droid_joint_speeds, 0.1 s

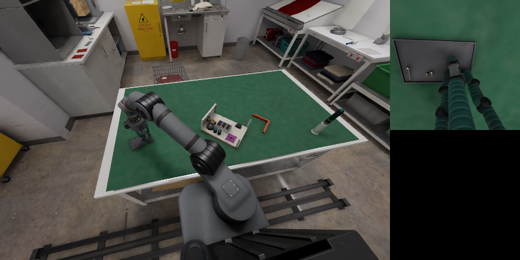R joints -23 -18 62 63 -17 64 -42, 566 374 22, -1 0 -100, 91 -42 -1, 34. Torso joints 706. Base. Camera 12 153 771, 58 -13 -80, -22 -98 0

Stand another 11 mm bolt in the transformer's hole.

[-0.02, -0.02, -0.01, 0.01, 0.00, 0.00, 0.04, 0.73, 0.000, 0.000, 0.000, 0.00]
